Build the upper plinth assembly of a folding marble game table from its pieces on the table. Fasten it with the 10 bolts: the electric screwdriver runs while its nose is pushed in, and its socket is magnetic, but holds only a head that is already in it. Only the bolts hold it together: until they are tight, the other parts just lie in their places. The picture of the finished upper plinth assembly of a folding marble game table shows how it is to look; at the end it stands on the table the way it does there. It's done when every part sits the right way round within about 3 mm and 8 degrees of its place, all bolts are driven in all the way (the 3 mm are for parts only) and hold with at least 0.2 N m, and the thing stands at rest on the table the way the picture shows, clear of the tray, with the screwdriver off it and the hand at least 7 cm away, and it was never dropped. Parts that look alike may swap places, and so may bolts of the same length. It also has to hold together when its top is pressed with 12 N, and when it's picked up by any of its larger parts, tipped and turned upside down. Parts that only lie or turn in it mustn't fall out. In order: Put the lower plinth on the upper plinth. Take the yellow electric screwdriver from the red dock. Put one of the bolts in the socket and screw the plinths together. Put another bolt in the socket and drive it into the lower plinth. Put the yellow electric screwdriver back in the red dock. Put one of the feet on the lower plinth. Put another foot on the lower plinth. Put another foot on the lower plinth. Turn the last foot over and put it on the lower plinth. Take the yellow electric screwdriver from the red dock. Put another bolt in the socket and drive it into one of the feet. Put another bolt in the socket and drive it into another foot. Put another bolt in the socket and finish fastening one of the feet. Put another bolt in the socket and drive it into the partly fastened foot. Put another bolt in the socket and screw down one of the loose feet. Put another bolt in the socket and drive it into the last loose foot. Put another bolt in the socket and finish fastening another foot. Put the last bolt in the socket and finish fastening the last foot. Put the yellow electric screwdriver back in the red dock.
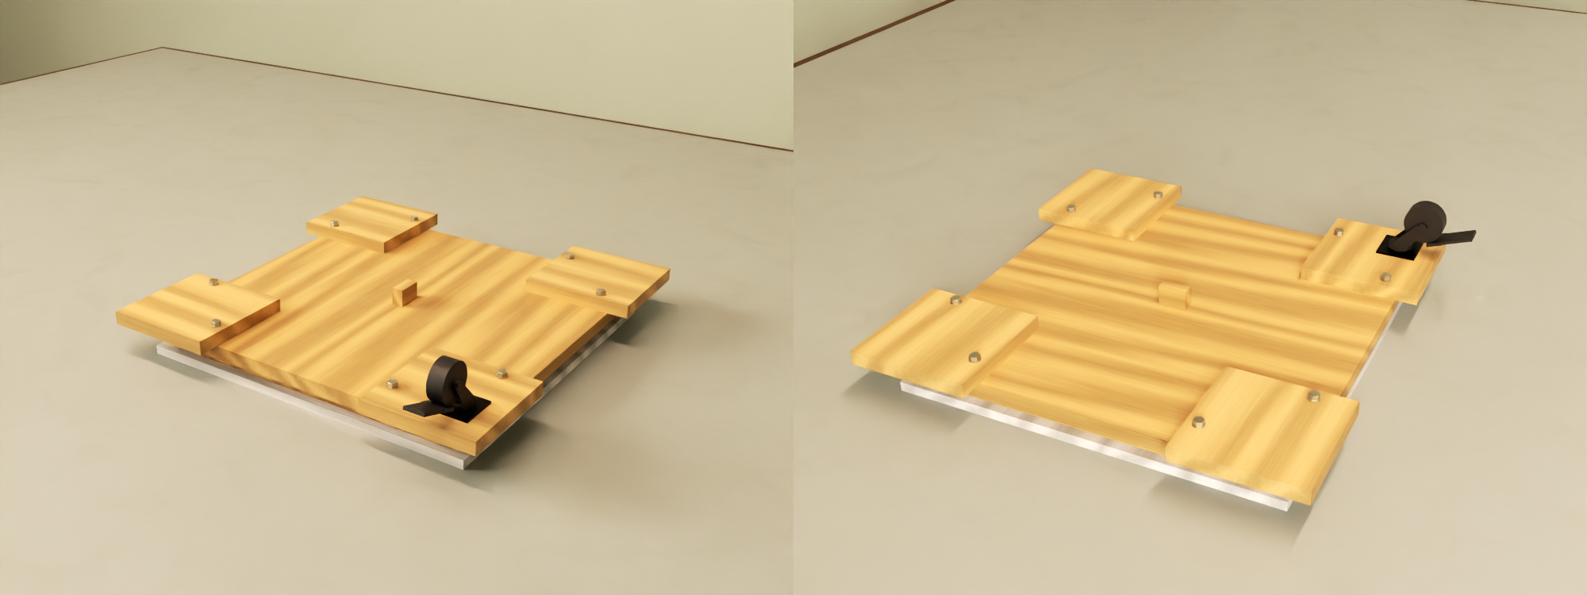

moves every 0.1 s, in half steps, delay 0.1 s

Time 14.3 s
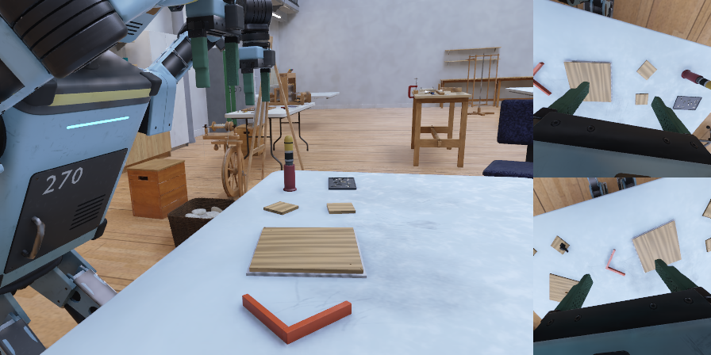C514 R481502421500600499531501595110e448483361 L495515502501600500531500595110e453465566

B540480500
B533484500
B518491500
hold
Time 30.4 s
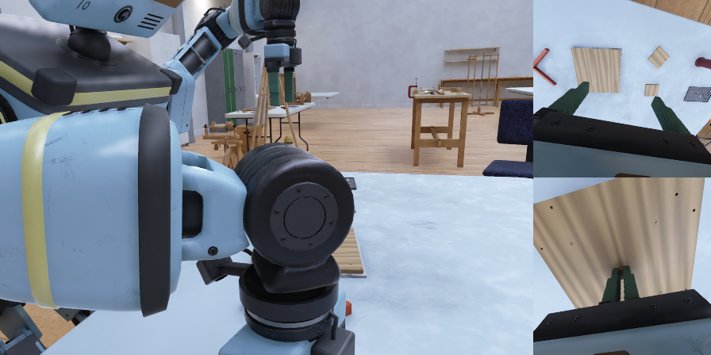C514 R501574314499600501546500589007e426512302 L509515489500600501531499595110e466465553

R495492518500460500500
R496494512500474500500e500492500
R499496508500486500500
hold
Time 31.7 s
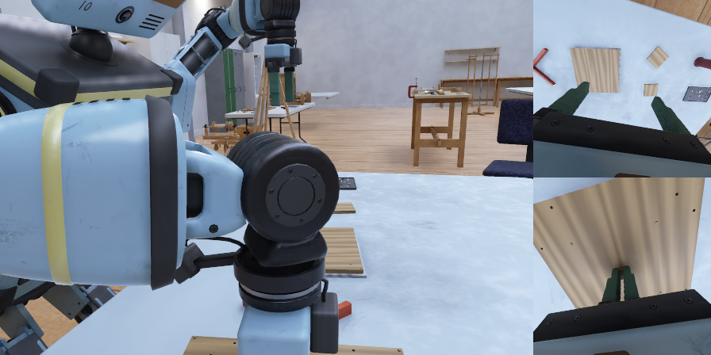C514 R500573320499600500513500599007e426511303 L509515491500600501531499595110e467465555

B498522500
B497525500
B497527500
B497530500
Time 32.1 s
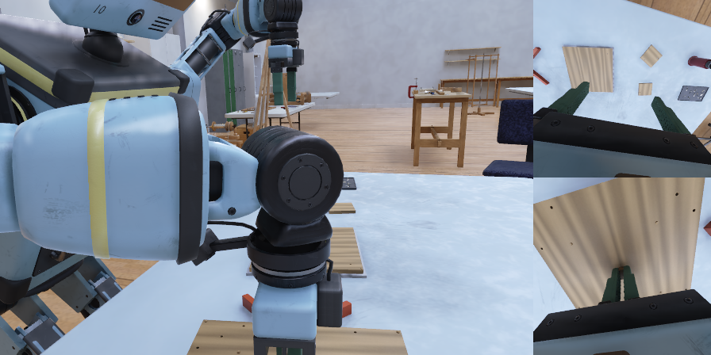C514 R502573329499600500513500599007e428511312 L511515499500600501531499595110e469465564

R500498500 B497533501
B497535501
B497537500
B497538500
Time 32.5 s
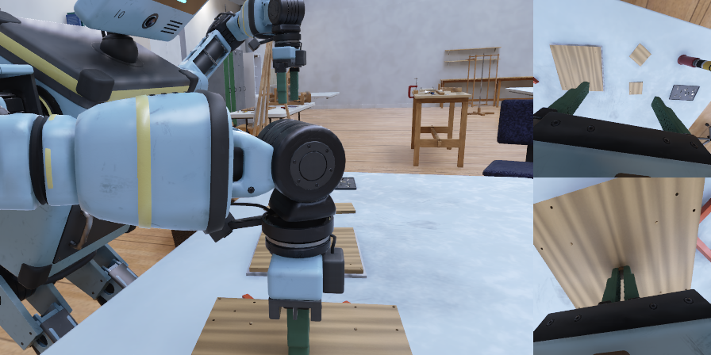C514 R506573343499600500513500599007e431511326 L514515513500600501531499595110e471465577

B496538500
B496539500
B497539500
B497538501
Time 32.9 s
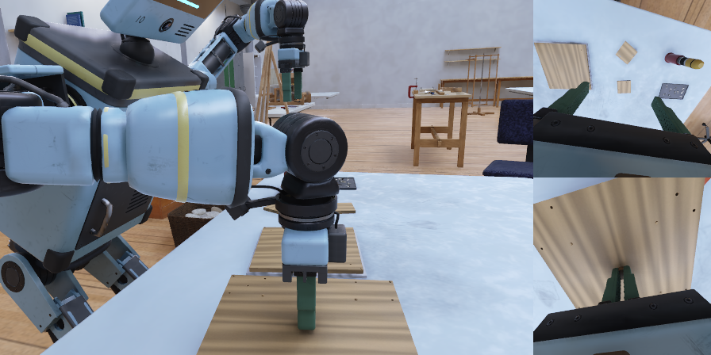C514 R509573359499600500513500599007e435511342 L517515529500600501531499595110e475465594

B497536501
B497534500
B497532500
B497530500
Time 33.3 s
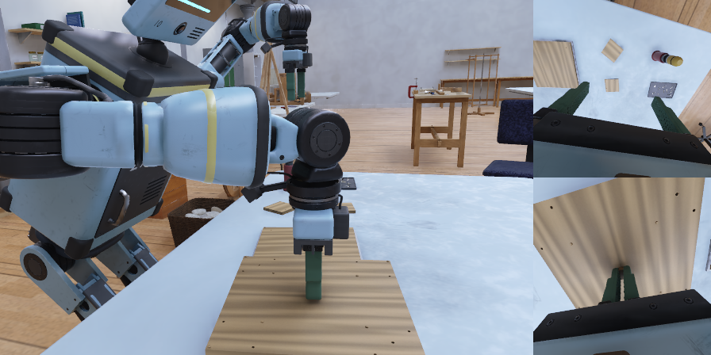C514 R513572375499600500513500599007e439511358 L521515545500600501531499595110e479465609

B497528500
B498524500
B498521500
B498517500
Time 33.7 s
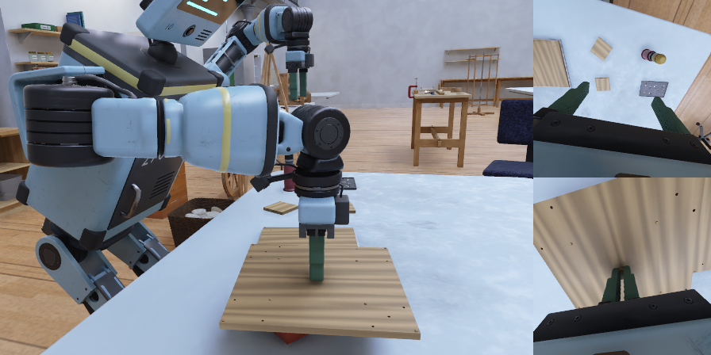C514 R516572387499600500513500599007e441511369 L524515557500600501531499595110e481465621

B499513500
B499509500
hold
hold
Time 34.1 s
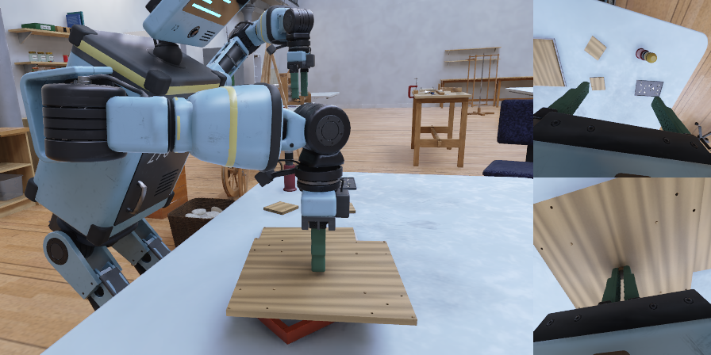C514 R517572392499600500513500599007e443511375 L525515563500600501531499595110e482465627

hold
hold
hold
hold
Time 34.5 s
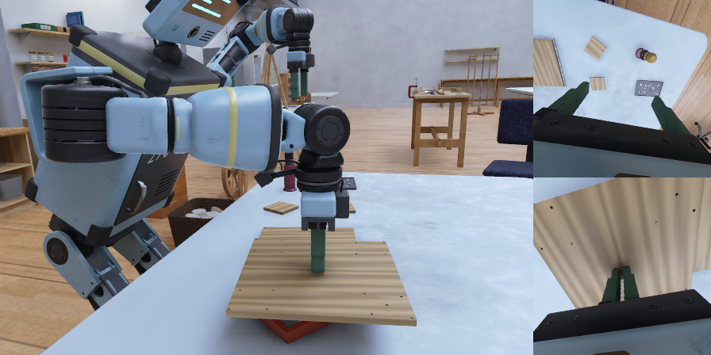C514 R517573392499600500513500599007e443511375 L525515563500600501531499595110e482465627

hold
hold
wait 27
L500500502
L501500506498498500500
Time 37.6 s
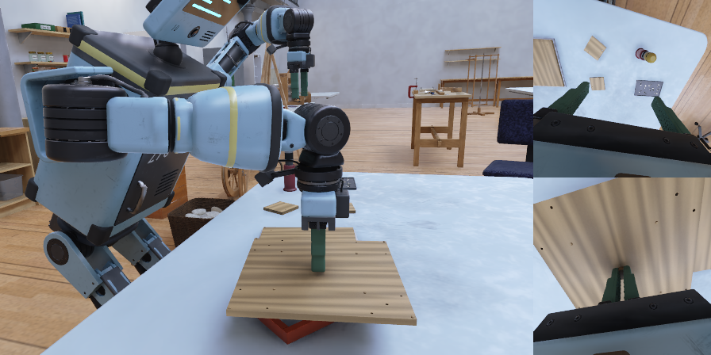C514 R517573392499600500513500599007e443511375 L525515563500600501531499595110e482465627

L504502513496496499500
L505502521496496497500e488512516
L506504527494494497500
L506504529492492497500e482520526
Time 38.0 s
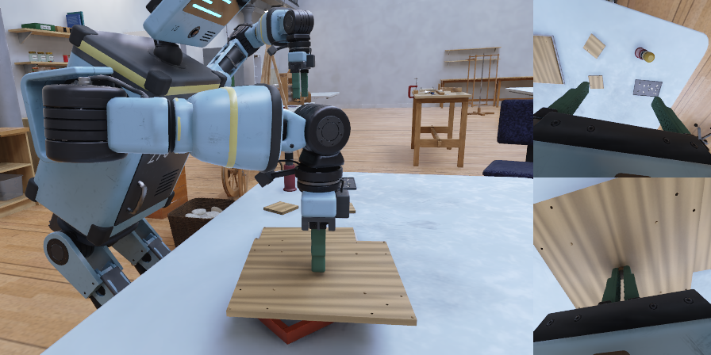C514 R517573392499600500513500599007e443511375 L526516566501600498528501596110e481467629

L507508533492492497500
L509512536490492497500e479532533
L509516538488492498500
L507520537486494498500e479548535
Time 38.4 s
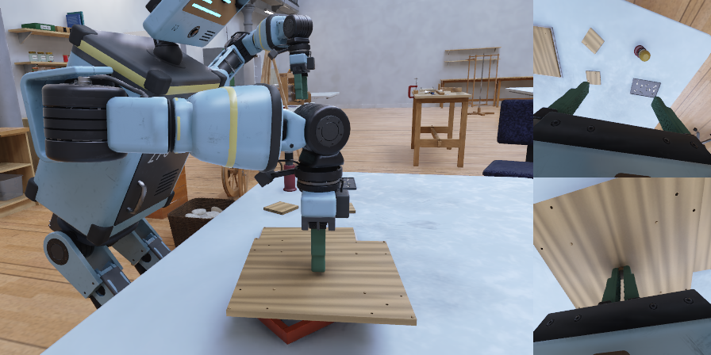C514 R517573392499600500513500599007e443511375 L528518573504600491522508597110e477473636

L507526533486494498500
L508530527484494498500e485560532
L507536521484496498500e490566531
L508540511482500497500e494572525
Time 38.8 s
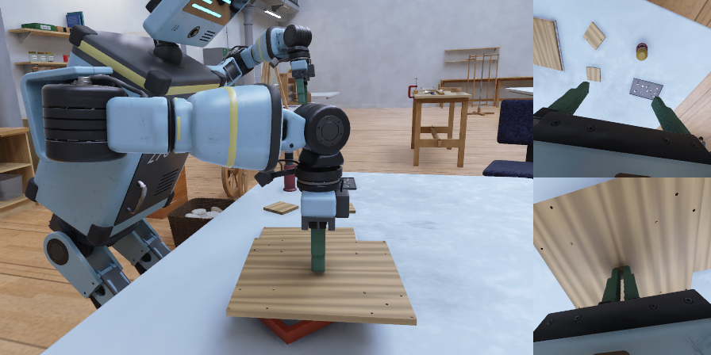C514 R517572392499600500513500599007e443511375 L529524580506598480518519597110e473485644

L508544499482504499500
L508546487482506499500e512582512
L510546473482508499500e520580503
L510544457482512497500e529582494
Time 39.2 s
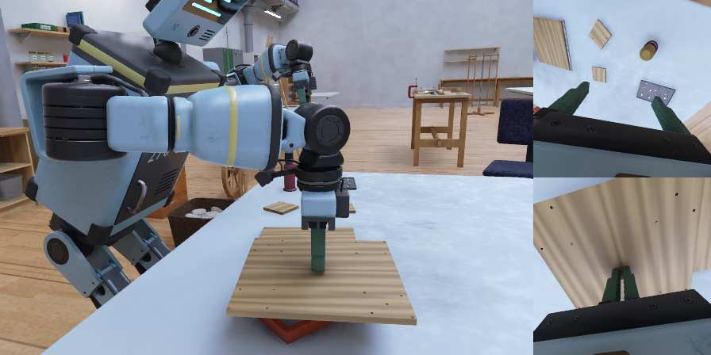C514 R517572392499600500513500599007e443511375 L531533579506594466522532592110e474502648

Re500502500 L508542445482518497500
L508532430484522496500e546572476
L506534418486524496500e553558469
L503520409487526492500e556548462
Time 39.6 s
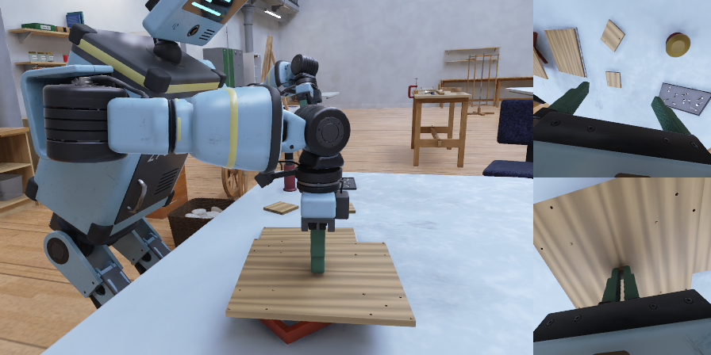C514 R517573392499600500513500599007e443511376 L533542566502589455535542584110e483520645

L496518402489530490500e564550450
L492508398492530489500e566534445
L487506395496532487500e569524439
L480500396498534486500e568512433
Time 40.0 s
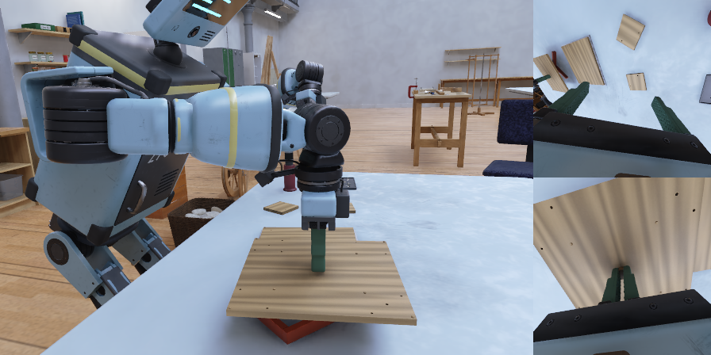C514 R517573392499600500513500599007e443511375 L532545544497586449555544571110e496530635

L476494400498534484500e564500432
L471494405501534482500e560492432
L468492411503532480500e555484429
L467492417505530480500e550474430
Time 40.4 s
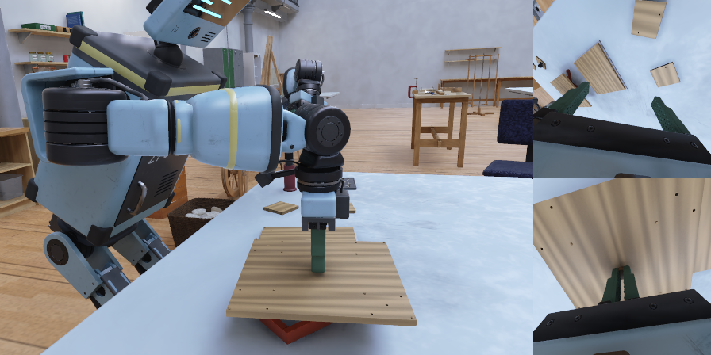C514 R517573392499600500513500599007e443512375 L527544523495587450576535554110e511530620

L466494426505530480500e544470434
L467496437507528481500e537468437
L467494445507526479500e531464440
L470496453507522481500e524464445
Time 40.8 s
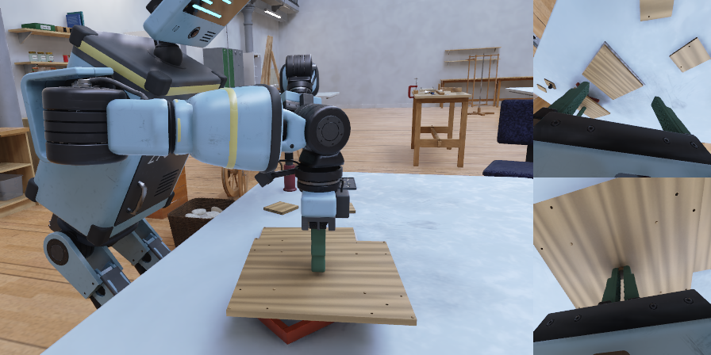C514 R517572392499600500513500599007e443512375 L520543507498590456590521537110e520524605

L471500460508520483500e521464450
L477500466508518483500e516466458
L480500473506516485500e511470463
L485500480504512488500
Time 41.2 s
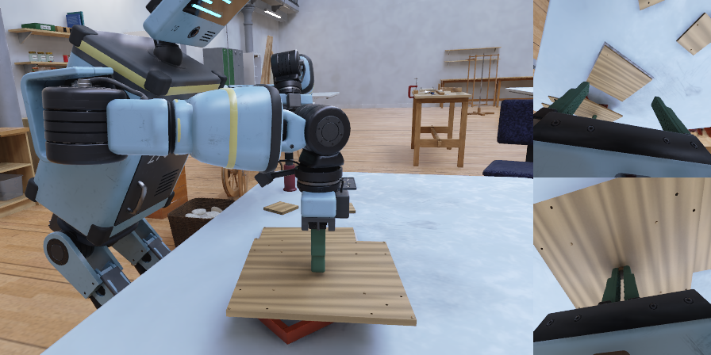C514 R517572392499600500513500599007e443512375 L514543499504592461597506524110e525517594

L488502486505508493500e505482477
L492500489503506494500
L495500493503504496500
L498502498500502498500
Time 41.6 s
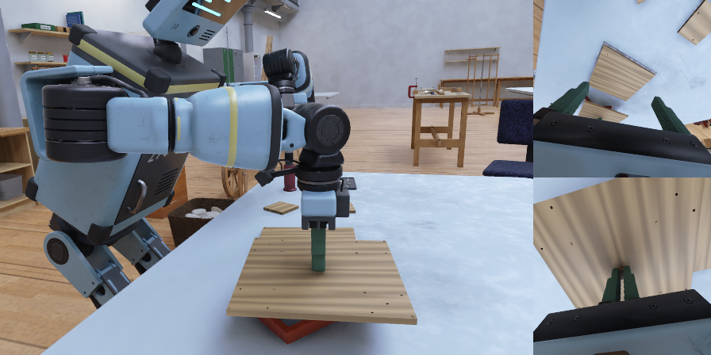C514 R517572392499600500513500599007e443511375 L512543496507593463598500518110e526512588

hold
L500500502500500500500
hold
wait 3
L500506500
